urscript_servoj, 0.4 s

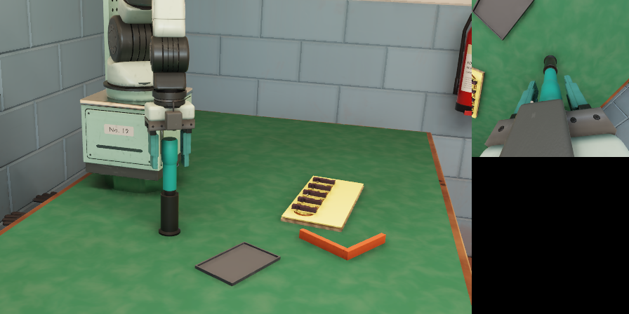R joints 50 26 -5 140 11 14 -8, 180 -282 164, 1 0 -100, -84 -54 -1, 55. Camera 577 -1385 552, -21 93 -31, 97 24 4
servoj([0.8752, 0.4538, -0.0914, 2.4428, 0.1890, 0.2485, -0.1403])
rq_move(105)

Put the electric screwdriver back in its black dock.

servoj([0.8670, 0.4394, -0.0997, 2.4424, 0.1849, 0.2636, -0.1357])
rq_move(87)
